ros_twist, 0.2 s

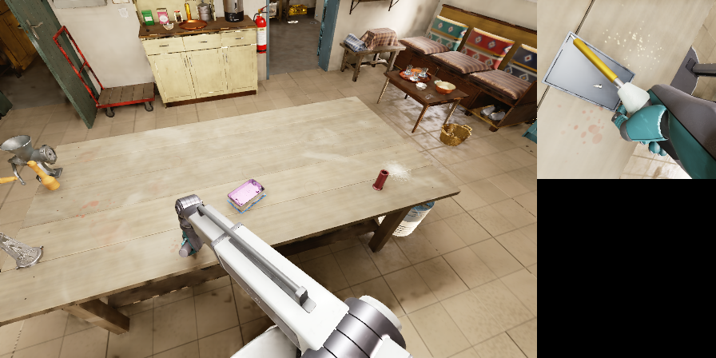R 546 350 34, -3 74 -67, -29 -65 -70, 0, tips 37 65 102, 19 31 75, 6 29 74, -8 25 72, -21 27 71. Base. Camera 30 151 904, 66 -19 -73, -27 -96 0

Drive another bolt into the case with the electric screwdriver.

twist: {linear: {x: -0.018, y: -0.016, z: -0.014}, angular: {x: -0.37, y: 0.14, z: 0.21}}
gripper: {position: 0.000}
thumb: {thumb_x: 0.000, thumb_y: 0.000, thumb_z: 0.000}
index: {index_x: 0.000, index_y: 0.000, index_z: 0.000}
middle: {middle_x: 0.000, middle_y: 0.000, middle_z: 0.000}
ring: {ring_x: 0.000, ring_y: 0.000, ring_z: 0.000}
little: {little_x: 0.000, little_y: 0.000, little_z: 0.000}
cmd_vel: {linear: {x: 0.000, y: 0.000}, angular: {z: 0.00}}
